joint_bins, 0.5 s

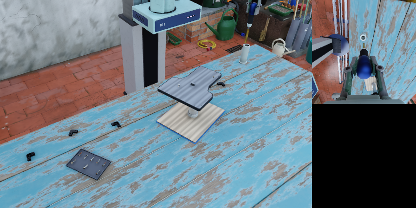R joints -35 108 30 30 0 -107 -65, 459 287 324, 1 1 -100, 99 17 1, 34. Torso joints 665. Base. Camera 1346 -913 878, -63 43 -65, 56 83 0

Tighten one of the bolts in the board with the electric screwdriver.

175 141 119 120 128 126 86 65 128 128 128 128
